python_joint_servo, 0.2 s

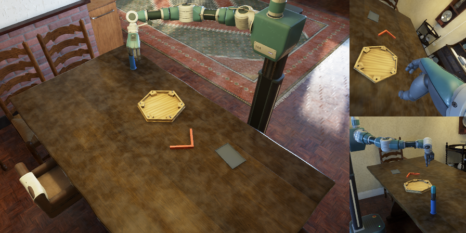R joints 70 71 -62 41 116 -85 -83, 505 -579 1054, 0 -1 -100, 64 77 -1, 62, tips 15 8 124, 24 85 125, 6 85 125, -10 40 66, -21 39 59. Torso joints 790. Base. Camera 1288 621 2011, -46 -52 -72, -73 68 -2
arm.servo_j([1.218, 1.234, -1.086, 0.717, 2.017, -1.488, -1.453])
arm.gripper.move(0.062)
arm.move_thumb(0.015, 0.008, 0.124)
arm.move_index(0.024, 0.085, 0.125)
arm.move_middle(0.006, 0.085, 0.125)
arm.move_ring(-0.010, 0.040, 0.066)
arm.move_little(-0.021, 0.039, 0.059)
torso.move(0.790)
base.move(0.000, 0.000, 0.000)

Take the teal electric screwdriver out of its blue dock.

arm.servo_j([1.218, 1.232, -1.087, 0.714, 2.017, -1.489, -1.454])
arm.move_thumb(0.015, 0.009, 0.124)
arm.move_index(0.024, 0.086, 0.125)
arm.move_ring(-0.010, 0.040, 0.067)
arm.move_little(-0.021, 0.039, 0.060)
base.move(-0.009, -0.037, 0.000)
